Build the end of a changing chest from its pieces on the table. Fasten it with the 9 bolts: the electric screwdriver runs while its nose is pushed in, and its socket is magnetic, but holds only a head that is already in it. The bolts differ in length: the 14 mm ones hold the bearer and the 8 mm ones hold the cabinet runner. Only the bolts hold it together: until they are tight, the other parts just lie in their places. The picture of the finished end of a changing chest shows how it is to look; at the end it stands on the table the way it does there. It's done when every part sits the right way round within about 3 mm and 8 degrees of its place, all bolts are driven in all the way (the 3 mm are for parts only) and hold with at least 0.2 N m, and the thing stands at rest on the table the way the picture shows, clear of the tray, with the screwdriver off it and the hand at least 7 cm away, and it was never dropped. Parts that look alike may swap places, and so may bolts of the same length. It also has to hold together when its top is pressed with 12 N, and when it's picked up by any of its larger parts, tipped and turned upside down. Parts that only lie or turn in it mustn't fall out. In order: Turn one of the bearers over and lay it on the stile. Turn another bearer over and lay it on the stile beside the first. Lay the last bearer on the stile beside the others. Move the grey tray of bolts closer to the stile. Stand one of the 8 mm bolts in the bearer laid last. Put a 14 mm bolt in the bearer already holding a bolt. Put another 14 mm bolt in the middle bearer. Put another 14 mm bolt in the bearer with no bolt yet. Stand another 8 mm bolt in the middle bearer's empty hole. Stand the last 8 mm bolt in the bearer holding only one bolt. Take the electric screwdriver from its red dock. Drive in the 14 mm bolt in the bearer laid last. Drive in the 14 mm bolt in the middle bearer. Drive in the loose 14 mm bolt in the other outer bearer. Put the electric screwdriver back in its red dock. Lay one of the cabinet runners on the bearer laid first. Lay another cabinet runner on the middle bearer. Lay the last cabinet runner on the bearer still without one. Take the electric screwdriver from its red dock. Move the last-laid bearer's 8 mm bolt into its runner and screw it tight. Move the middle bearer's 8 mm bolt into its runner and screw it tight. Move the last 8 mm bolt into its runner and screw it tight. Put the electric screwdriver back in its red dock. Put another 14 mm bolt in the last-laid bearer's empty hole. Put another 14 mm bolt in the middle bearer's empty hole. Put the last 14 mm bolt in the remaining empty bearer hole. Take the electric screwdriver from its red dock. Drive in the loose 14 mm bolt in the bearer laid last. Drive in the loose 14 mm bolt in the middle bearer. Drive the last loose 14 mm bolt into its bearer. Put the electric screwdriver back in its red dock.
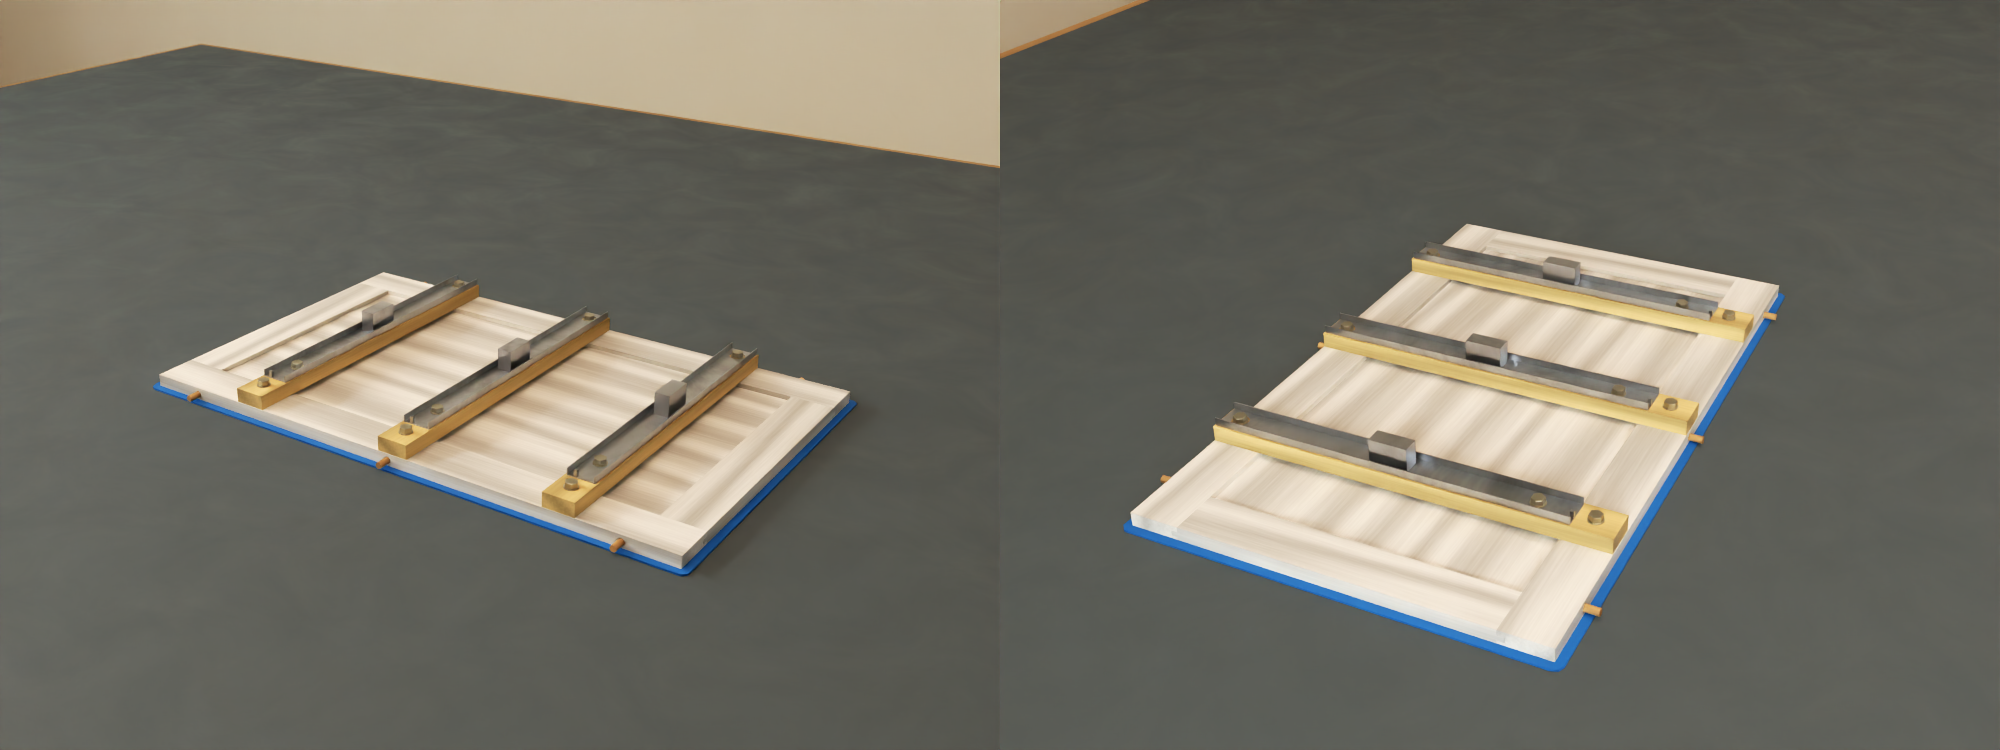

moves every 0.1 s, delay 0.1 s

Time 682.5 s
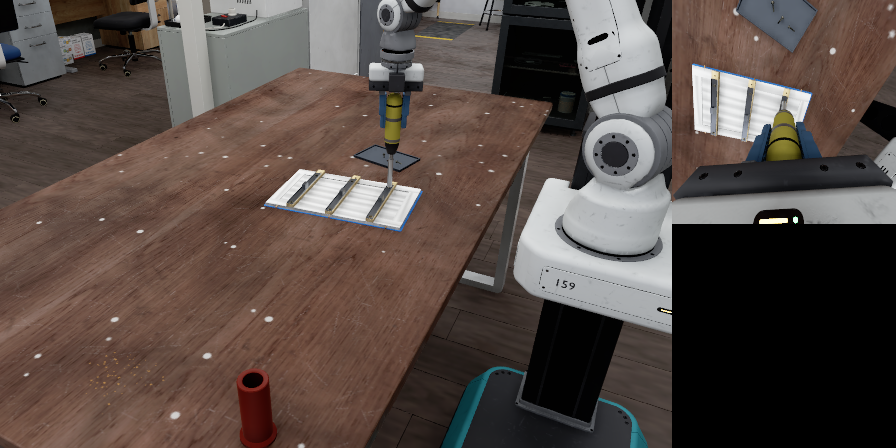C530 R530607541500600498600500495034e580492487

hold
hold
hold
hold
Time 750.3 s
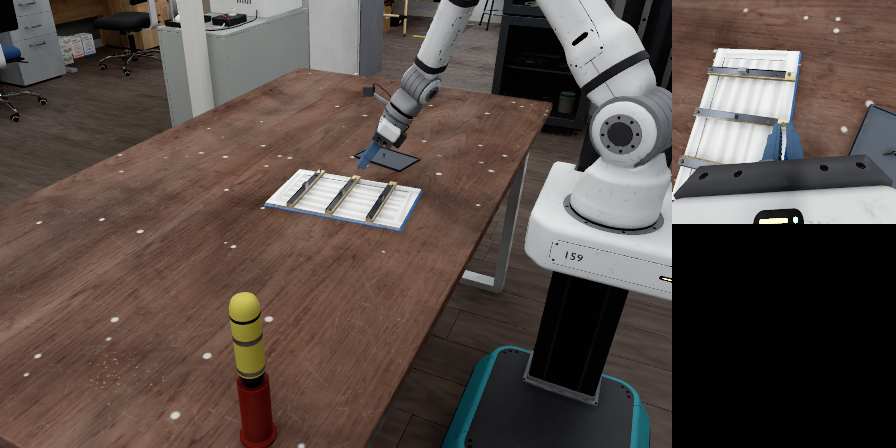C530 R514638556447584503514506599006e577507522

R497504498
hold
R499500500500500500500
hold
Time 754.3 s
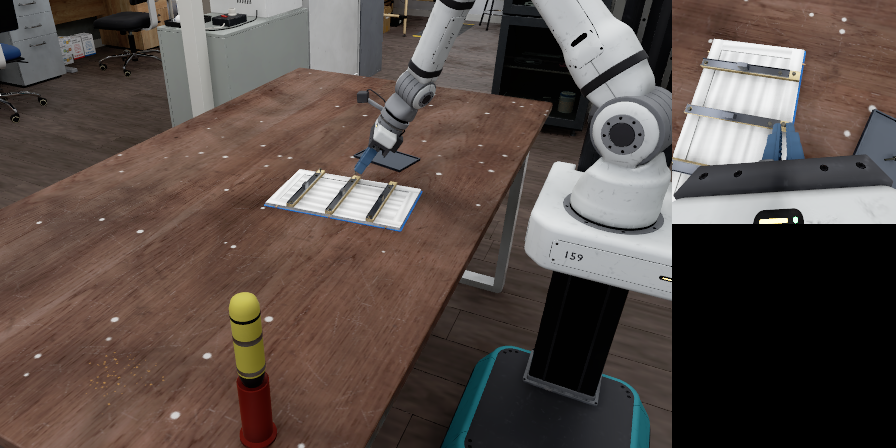C530 R513639555449586506512500599006e574508520

R500504501
R500503501
hold
R500501499
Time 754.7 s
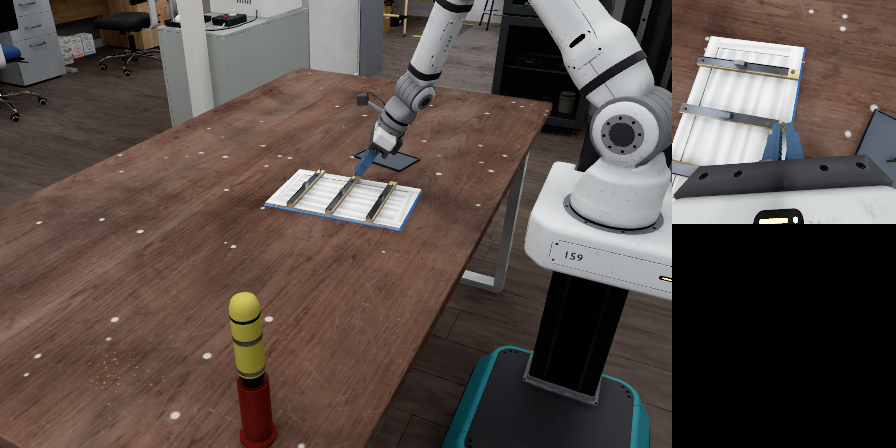C530 R513641555449586506512500599006e573509521

hold
hold
R500501500
R500502500
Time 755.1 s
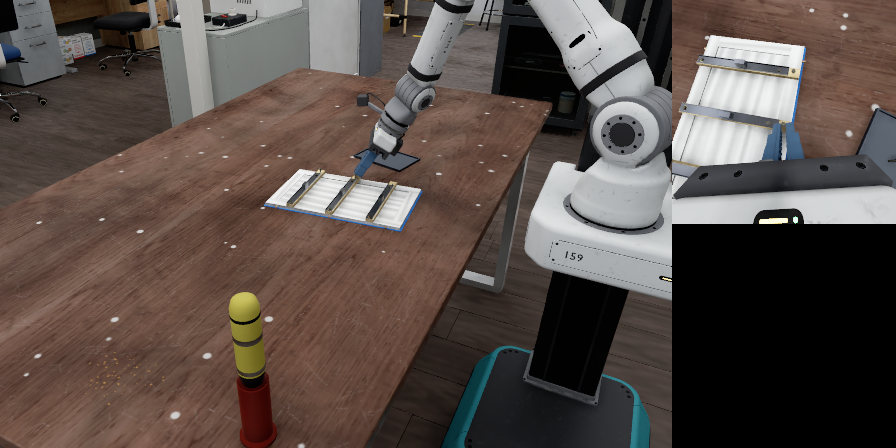C530 R513641555449586506512500599006e573509521

R500502500
hold
R501501500
R501502499
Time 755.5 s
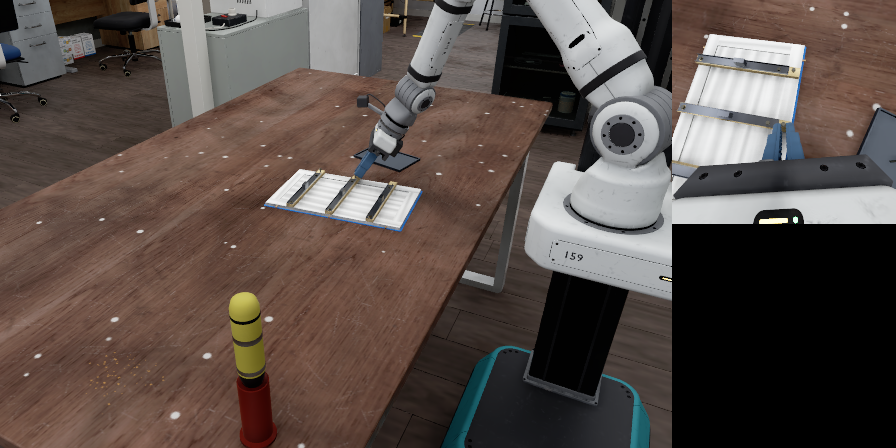C530 R513642555449586506512500599006e573509521

R500503499
hold
R500501500
hold
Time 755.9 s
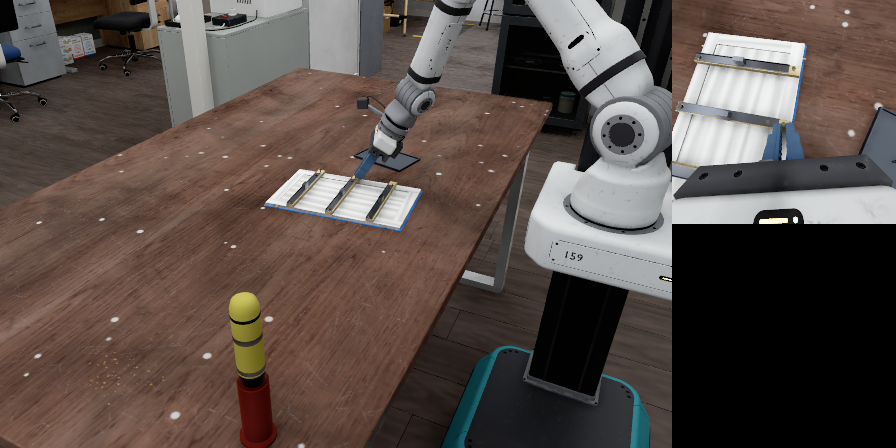C530 R513643555449586506512500599006e572510522

hold
hold
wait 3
R500500500500500500514
R500500500500500500509
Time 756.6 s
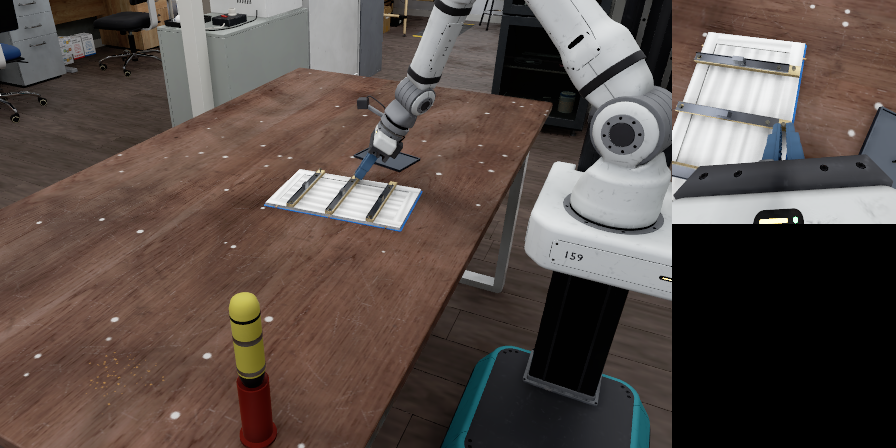C530 R513643555449586506512500599006e572510522

hold
hold
hold
R500495500
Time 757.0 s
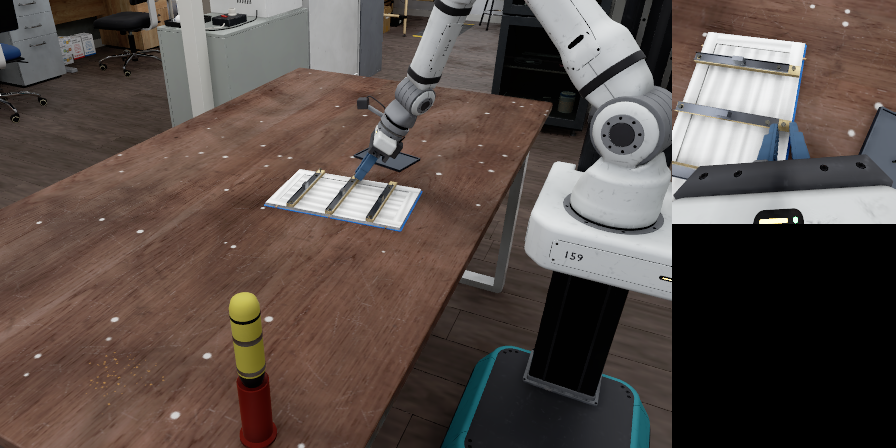C530 R513643555449586506512500599015e572510522

R501489500
R501485499
R500486499
R499491500
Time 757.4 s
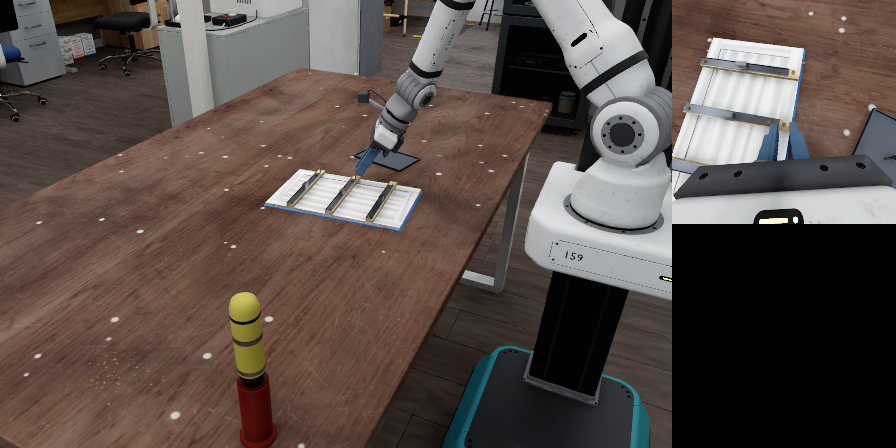C530 R513640555449586506512500599015e574508520

R500496500
R500499500
hold
hold
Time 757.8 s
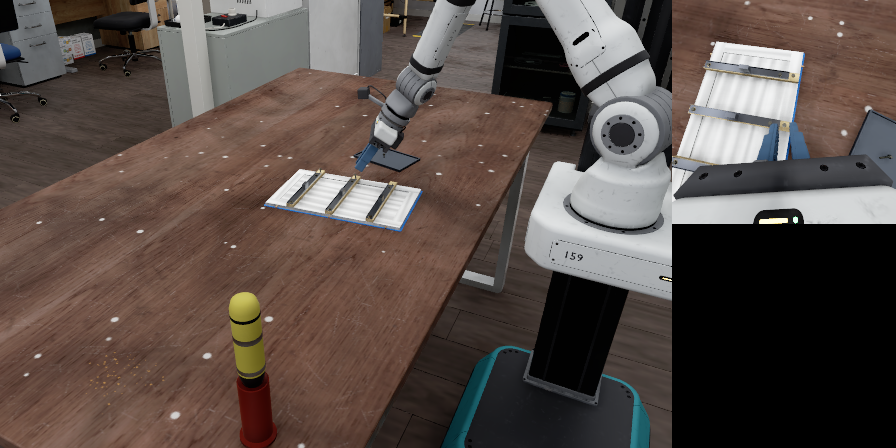C530 R513637555449586506512500599015e575506519

hold
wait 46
R501498502497502501500
R503496506491506504500
R505495510485511506500
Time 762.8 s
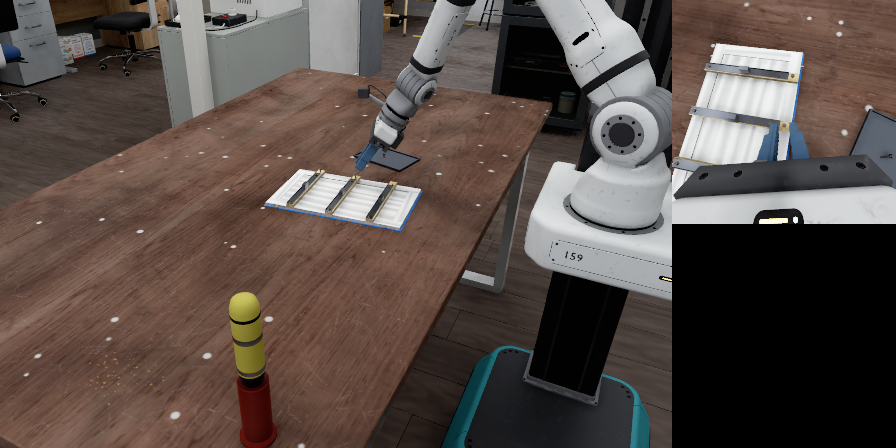C530 R513637555448585505514503599015e575506519

R507496514479515507500
R508497515475515506500
R509498517473515505500
R509499517473514503500
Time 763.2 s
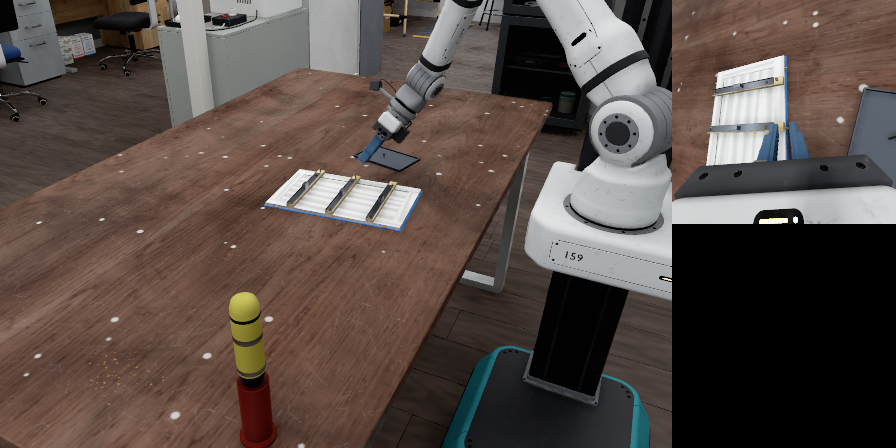C530 R516635561440579491532534589015e580509526

R510500517472512501500
R510500517471511499500
R511500517471510497503
R510500517472508494500
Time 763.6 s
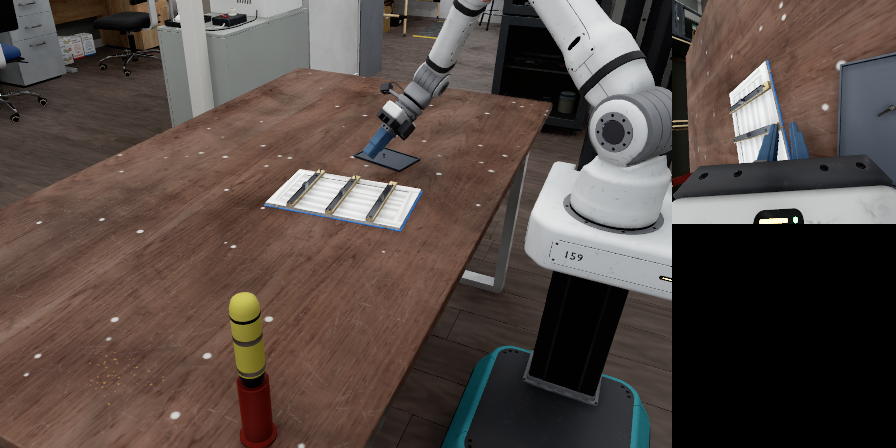C530 R519635568436571472545565562015e583516537

R510501518472507491500
R509502519473505487495
R509503520474504484500
R508503520476503480500
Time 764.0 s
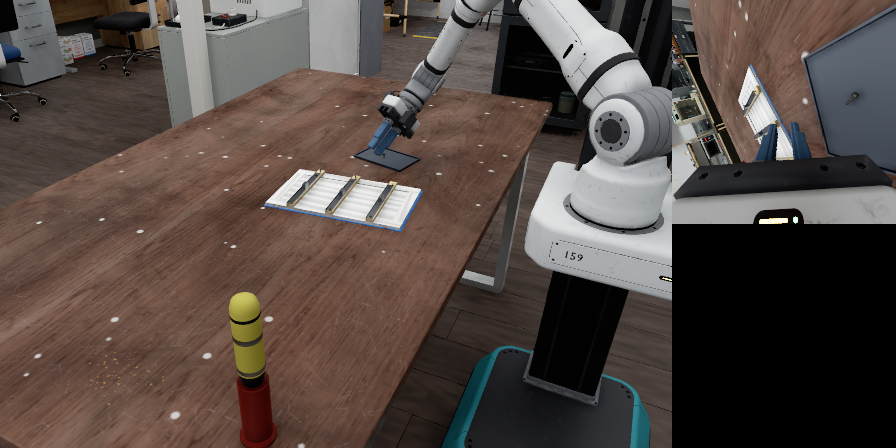C530 R523635576442565451559575530018e585527547

R509504519479502477500
R509503518483502475500
R509503517486502473500
R508504516489503472500
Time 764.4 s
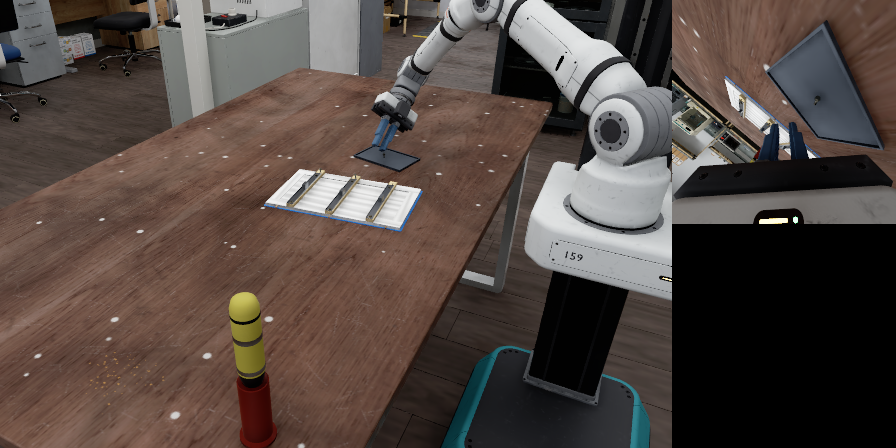C530 R527637584461565434582557508013e583542554

R508505515492503471500
R507505514495504470500
R506506514497504471500
R505507511499504476500
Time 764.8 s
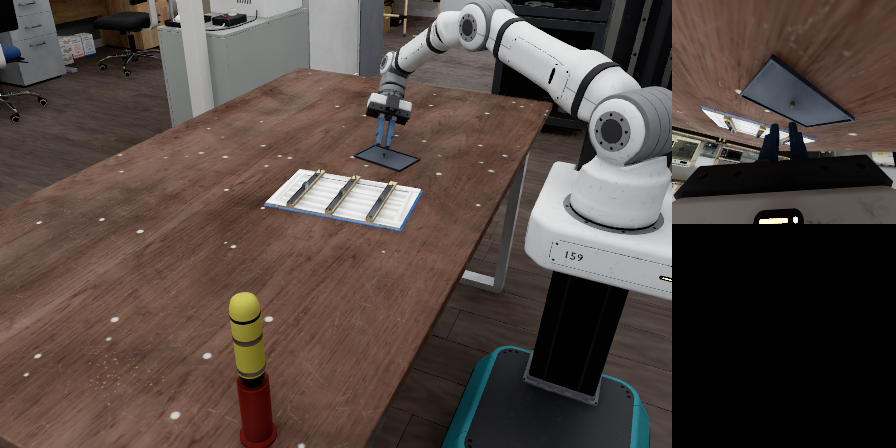C530 R530638590485568428598520499013e578557557

R503509508500503483500
R501507504500502491500
R500504501500501496500
hold
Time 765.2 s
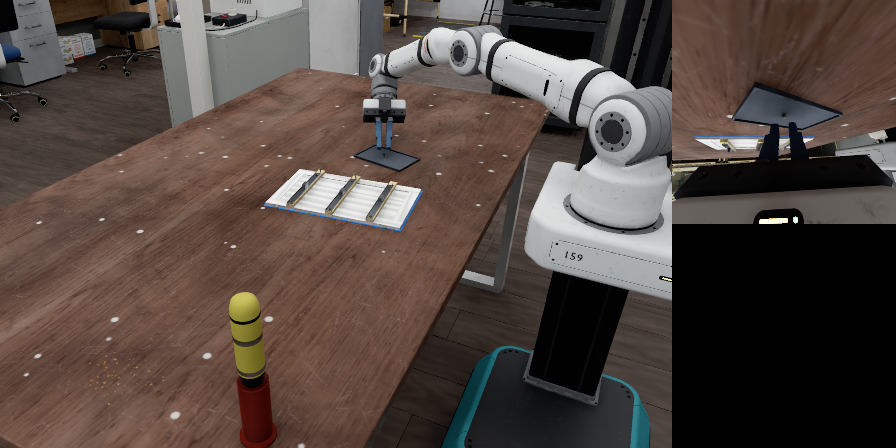C530 R531642593497569428600499495013e575570558

hold
R500500500
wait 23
R500501500
R500503499
